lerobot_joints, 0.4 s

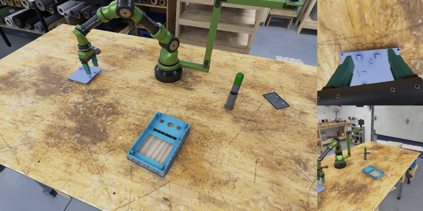R joints 35 41 -43 95 13 68 -21, 185 -413 833, 0 1 -100, 100 6 0, 71. Camera 924 304 1481, -65 -26 -72, -36 93 -2
{"j1.pos": 35.2, "j2.pos": 40.8, "j3.pos": -43.2, "j4.pos": 94.7, "j5.pos": 13.2, "j6.pos": 68.0, "j7.pos": -21.3, "grip.pos": 75}

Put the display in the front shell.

{"j1.pos": 37.7, "j2.pos": 44.8, "j3.pos": -42.9, "j4.pos": 92.6, "j5.pos": 16.5, "j6.pos": 66.6, "j7.pos": -18.6, "grip.pos": 75}
